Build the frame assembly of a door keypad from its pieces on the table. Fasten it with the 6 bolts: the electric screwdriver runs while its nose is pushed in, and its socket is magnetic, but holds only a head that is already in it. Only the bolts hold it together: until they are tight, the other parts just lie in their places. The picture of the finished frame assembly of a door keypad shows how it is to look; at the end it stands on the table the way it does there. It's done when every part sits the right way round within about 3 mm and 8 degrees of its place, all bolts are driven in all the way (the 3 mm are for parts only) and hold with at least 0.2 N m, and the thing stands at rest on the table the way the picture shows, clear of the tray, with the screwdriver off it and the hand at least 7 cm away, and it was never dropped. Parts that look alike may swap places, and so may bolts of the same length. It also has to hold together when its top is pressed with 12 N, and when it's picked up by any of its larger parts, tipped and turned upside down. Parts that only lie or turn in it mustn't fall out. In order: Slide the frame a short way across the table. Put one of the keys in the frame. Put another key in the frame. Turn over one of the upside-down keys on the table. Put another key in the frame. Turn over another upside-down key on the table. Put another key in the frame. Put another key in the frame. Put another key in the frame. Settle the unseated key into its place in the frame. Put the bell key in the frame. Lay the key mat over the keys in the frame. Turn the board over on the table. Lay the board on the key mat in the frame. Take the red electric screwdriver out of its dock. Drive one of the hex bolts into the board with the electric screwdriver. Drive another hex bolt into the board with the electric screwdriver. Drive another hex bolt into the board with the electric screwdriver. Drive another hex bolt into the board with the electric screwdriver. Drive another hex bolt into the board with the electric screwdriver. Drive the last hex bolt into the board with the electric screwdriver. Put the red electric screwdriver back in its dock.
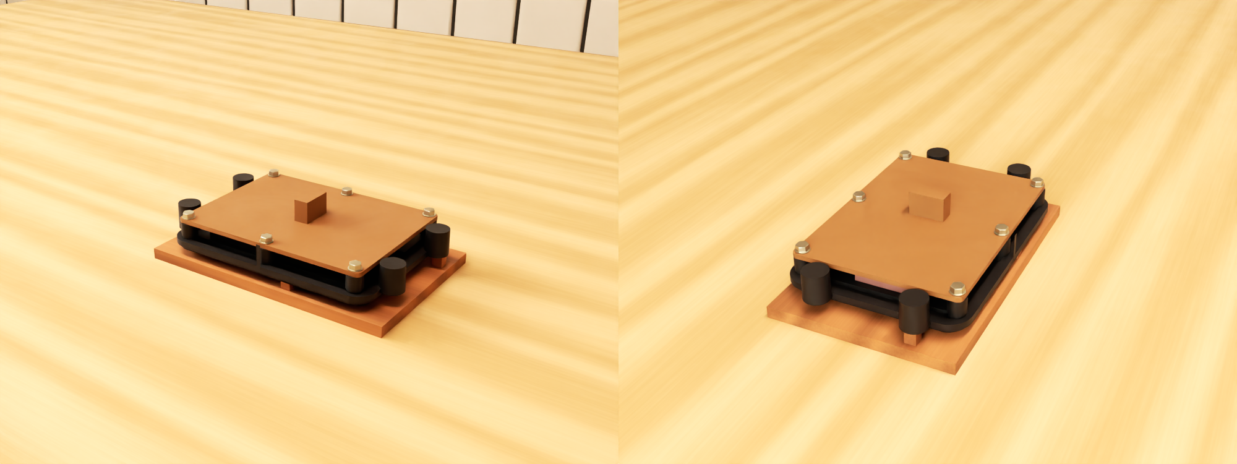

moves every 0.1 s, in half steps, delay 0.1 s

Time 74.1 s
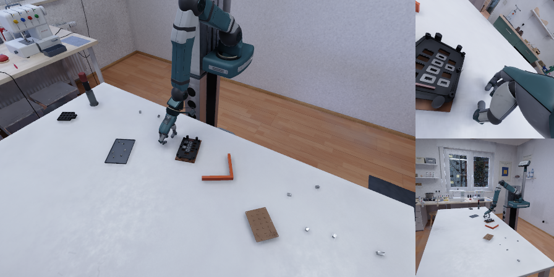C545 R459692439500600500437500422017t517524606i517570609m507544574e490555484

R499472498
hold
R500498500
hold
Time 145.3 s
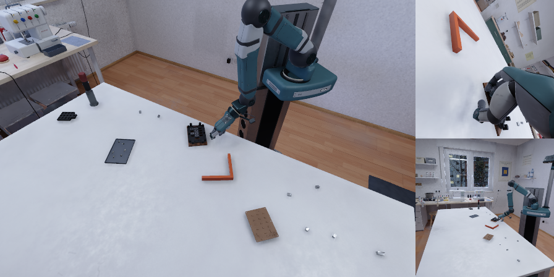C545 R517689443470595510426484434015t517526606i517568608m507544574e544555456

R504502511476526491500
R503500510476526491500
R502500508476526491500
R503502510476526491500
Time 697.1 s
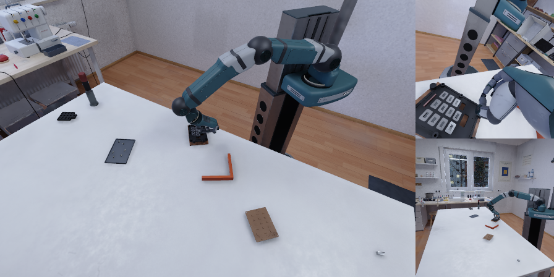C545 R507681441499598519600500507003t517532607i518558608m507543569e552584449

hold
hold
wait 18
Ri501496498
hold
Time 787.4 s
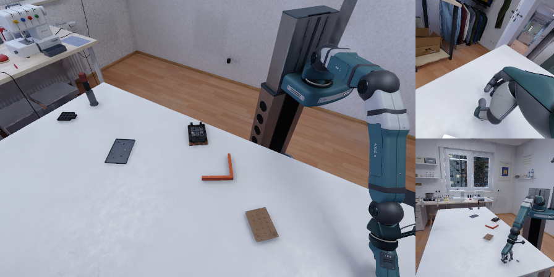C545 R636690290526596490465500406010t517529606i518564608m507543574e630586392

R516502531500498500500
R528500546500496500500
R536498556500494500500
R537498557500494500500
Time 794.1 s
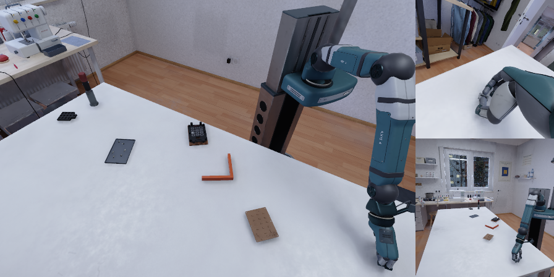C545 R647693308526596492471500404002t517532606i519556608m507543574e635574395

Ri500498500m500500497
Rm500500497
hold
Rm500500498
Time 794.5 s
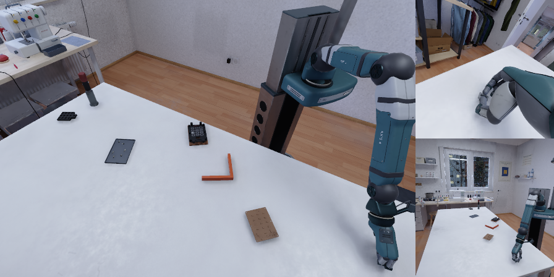C545 R647693308526596492471500404001t518534606i518557608m507543570e635574395

hold
hold
Rt500501499
hold
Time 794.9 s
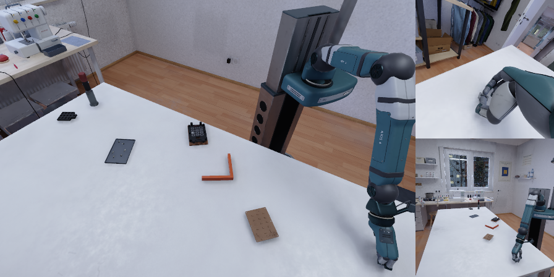C545 R647693308526596492471500404001t518534606i518557608m507543568e635574395

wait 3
R500490500
R498472499
R492470502504494505500t499502499
R483480508509488513500
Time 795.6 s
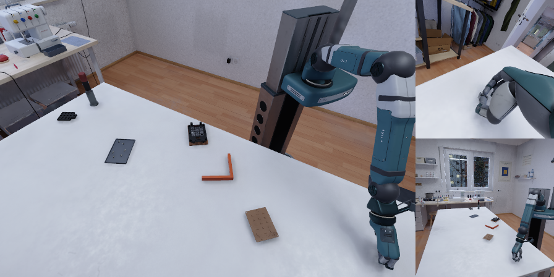C545 R647691308526596492471500404001t518534606i518557608m507543568e635572396

R477492509511482516500
R475494510510480518500
R471496512511478519500
R467496515513476520500
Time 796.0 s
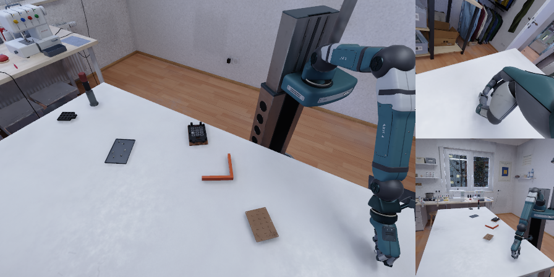C545 R642688310516599501483504402001t517534606i518557608m507543568e634569397

R467496515516474520500
R469496516516472520500
R469496516514472519500
R467496515515472517500
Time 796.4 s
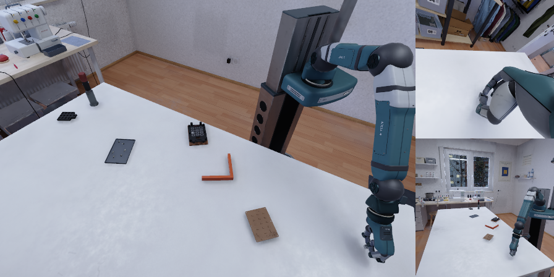C545 R635687314499599513501513401001t517534606i518557608m507543568e631568397

R468498517515472517500
R469498518515470514500
R472498518515470514500
R472498518516470512500
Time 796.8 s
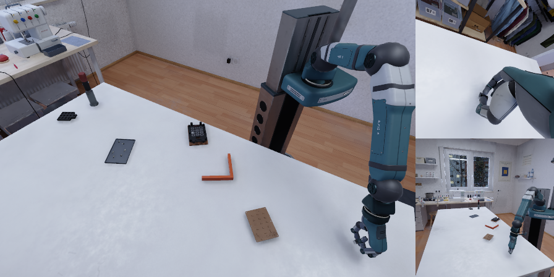C545 R627686318483596522520525405001t517534606i518557608m507543568e629568397

R471498519516470512500
R473496521515468510500
R473496521515468510500
R471498519516468508500
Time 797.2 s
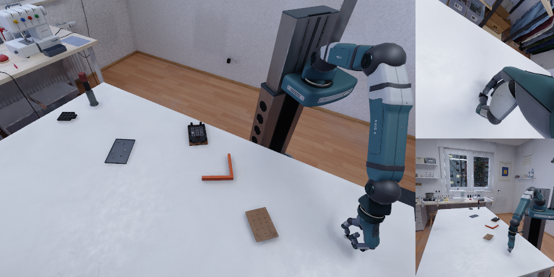C545 R621686322469591527539538416001t517534606i518557608m507543568e626568397

R471498519515470507500
R473498521515468507500
R474498522516468505500
R474500522517468504500
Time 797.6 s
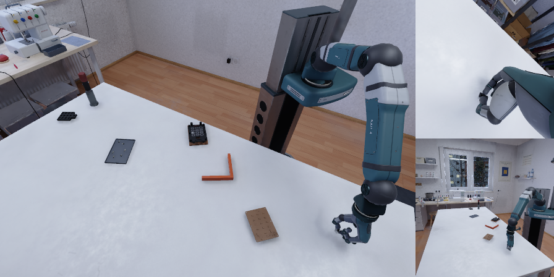C545 R614685327457586527555549433001t517534606i518557608m507543568e624569397

R474498522515468502500t501501499
R473496523515468502500
R476496523516468501500
R477498521514466500500
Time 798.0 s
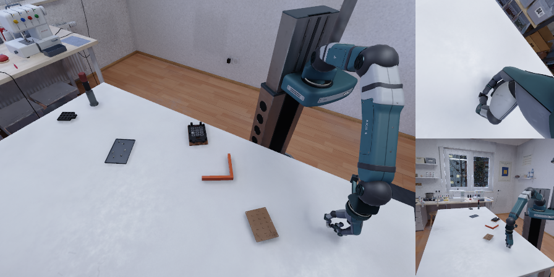C545 R608684332448582525568557454001t517534606i518557608m507543568e622570397

R476498523514466500500
R475498524515468498500
R478498524515468495500
R479498525515468495500
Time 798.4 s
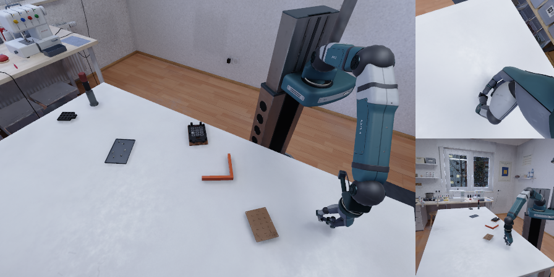C545 R603684337443580520577560480001t518534606i518557608m507543568e619570397

R479496525513468494500
R480494523514468493500
R482494524514468493500
R482496524514468490500
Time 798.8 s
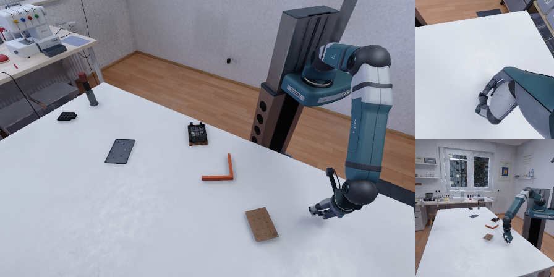C545 R598683342442580514581558506001t518534606i518557608m507543568e617570398

R481498526514468490500
R481498526515470488500
R483496527513470487500
R483496527511470486500
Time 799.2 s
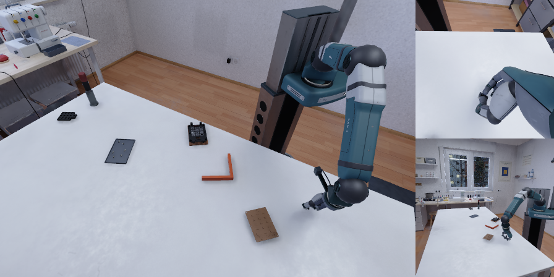C545 R594683347446584509581549531001t518534606i518557608m507543568e614570398

R480496528512470484500
R480498528514470483500
R482498529512472481500
R484498528512472481500
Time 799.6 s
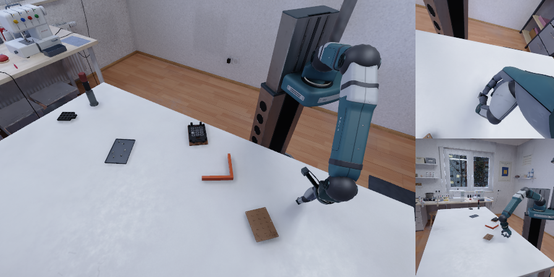C545 R590682353455589505576536554001t518534606i518557608m507543568e611570399

R486496529510472480500
R484498528508474479500t500501499
R483496527510474478500
R486496526510474478500
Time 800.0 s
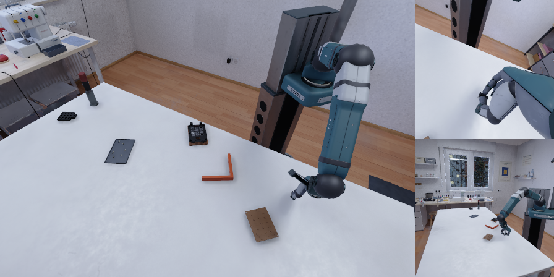C545 R586682360468595503567520571001t518534606i518557608m507543568e607570400

R488496523508478479500
R492496521507480481500
R491498518505482482500
R491498518504486483500
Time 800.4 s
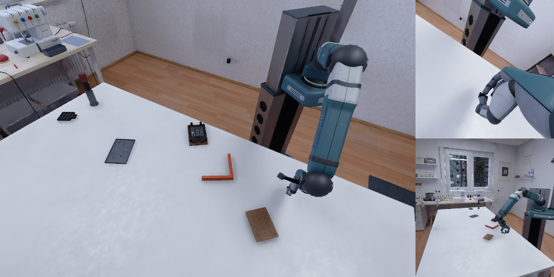C545 R584681365483598504555506583001t518534606i518557608m507543568e603571401

R495498511504492490500
R500500504502496497500
hold
hold
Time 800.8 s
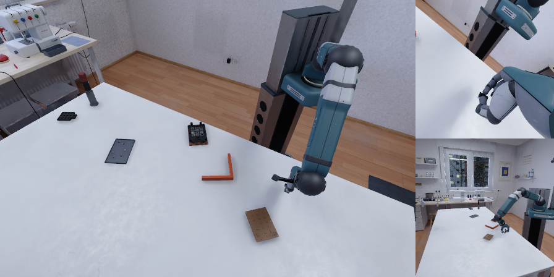C545 R583681367491599506549500587001t518534606i518557608m507543568e602572401

hold
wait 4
B500500502
R507500497 B500500510
R520500494500496500500 B500500523
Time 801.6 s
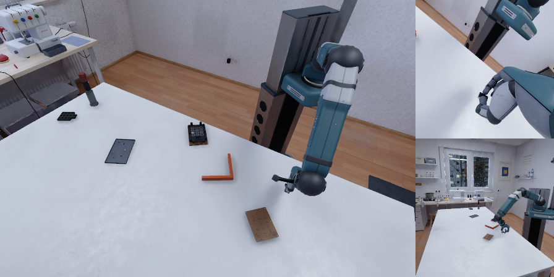C545 R583681367491599506549500587001t518534606i518557608m507543568e602572401

R537498491500490500500 B500500537
R547498488500488500500t499501499 B500500549
R547500490500490500500 B500500559
R543500494500490500500i501497499 B500500566
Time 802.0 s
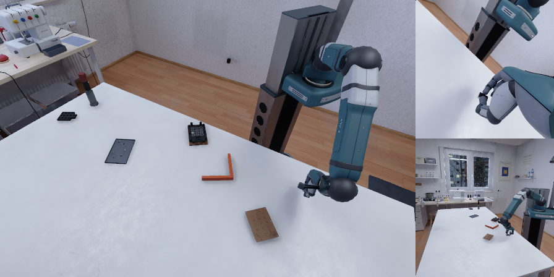C545 R603681362490599504534500594001t518534606i518557608m507543568e616571398

R537500498500492500500 B500500571
R525500500500494500500 B500500574
R515500502500496500500t500501499 B500500575
R507500502 B500500573
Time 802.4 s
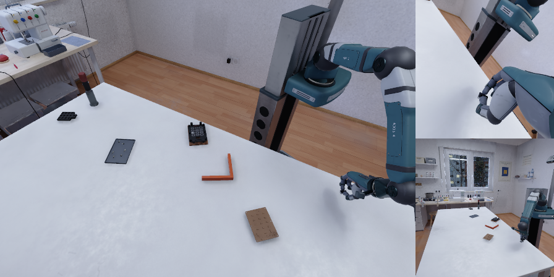C545 R638681361489599501507500600001t517534606i519557609m507543568e640571399

R497500500 B500500567
R486500497499502498500 B500500559
R475500493499506498500 B500500550
R468498490500508500500 B500500539
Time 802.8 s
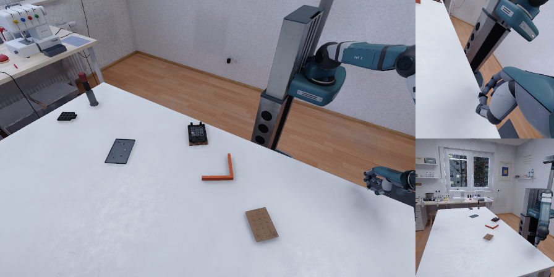C545 R664681367489599499487500599001t517534606i519557609m507543568e659571404

R463500487500510500500 B500500526
R456500484500510500500 B500500512
R454500485500512500500 B498500503
R460500486500510500500 B493500500
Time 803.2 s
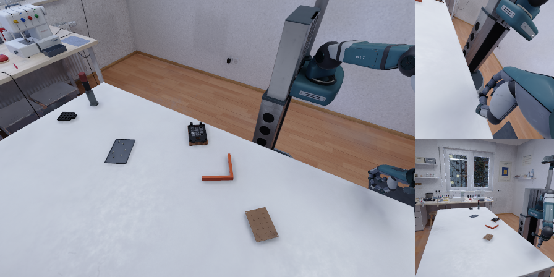C545 R666681368489599498485500599001t517534606i519556609m507543568e660571405

R474500494500506500500 B487500499
R486498497 B481500499
R496498500 B474500499
B468500499
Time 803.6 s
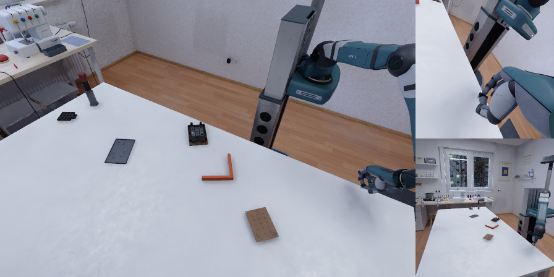C545 R656681368490599499490500600001t517534606i519556609m507543568e651572407

B463500500
R500500500500500500500 B458500500
R500500500 B453500500
B448500500
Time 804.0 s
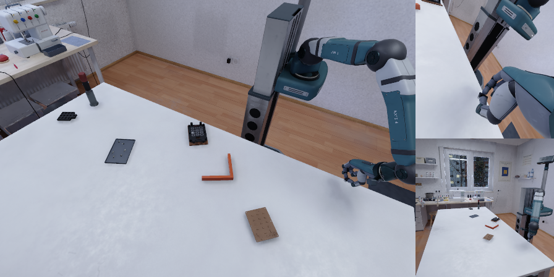C545 R642681376490599499490500600001t517534606i519556609m507543568e638572415

B444500500
B440500500
B437500499
B433500499
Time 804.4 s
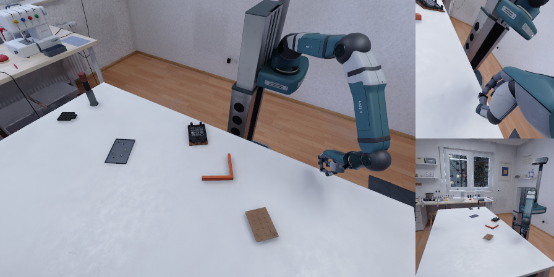C545 R621681388490599499490500600001t517534606i519556609m507543568e617572427

B431500500
Rt501501499 B430500500
B428500500
B427500500
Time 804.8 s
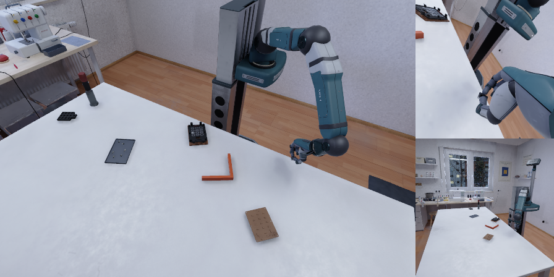C545 R595681404490599499491500600001t517534606i519556609m507543568e591572442

Rt500501499 B427500500
B427500499
B429500499
B430500500
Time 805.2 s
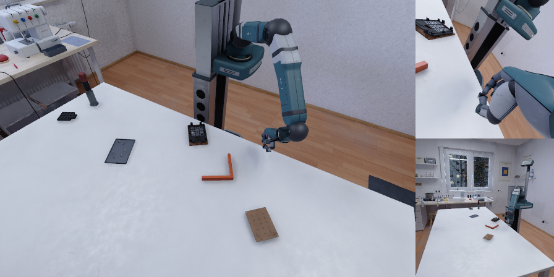C545 R567681420490599499491500600001t518534606i519556609m507543568e563572459

B432500500
B434500500
B437500500
B441500500
